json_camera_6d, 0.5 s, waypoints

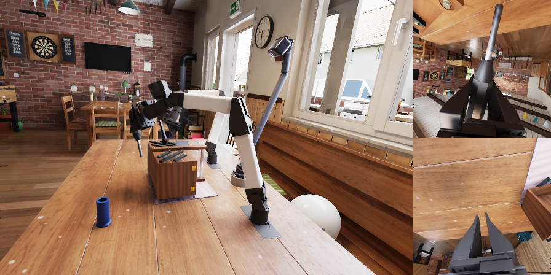R -202 -14 1314, -39 92 10, 36 25 -90, 14. L -303 -30 917, -87 31 38, -36 13 -92, 34. Camera 483, 7 -97 -24
{"right": {"position": [-0.202, -0.014, 1.314], "rotation": [0.848, 0.311, 0.429, 0.361, 0.253, -0.898], "gripper": 0.014}, "left": {"position": [-0.303, -0.030, 0.917], "rotation": [0.331, 0.944, -0.001, -0.363, 0.127, -0.923], "gripper": 0.034}}

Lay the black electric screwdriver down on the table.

{"right": {"position": [-0.202, -0.014, 1.314], "rotation": [0.847, 0.313, 0.430, 0.361, 0.253, -0.897], "gripper": 0.014}, "left": {"position": [-0.263, 0.078, 0.782], "rotation": [0.673, 0.737, -0.063, -0.196, 0.095, -0.976], "gripper": 0.023}}
